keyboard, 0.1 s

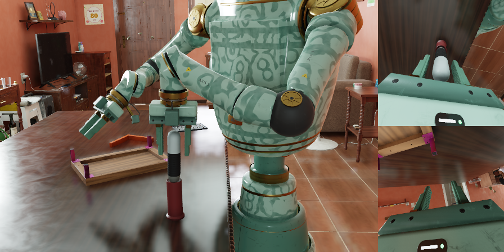R -322 313 1140, -66 64 -39, 50 -1 -87, 50. L -45 300 908, -3 100 7, 100 4 -7, 54. Base. Camera 483, -1 26 97, 100 3 0

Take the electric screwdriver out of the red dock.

L> f1 w1 z3
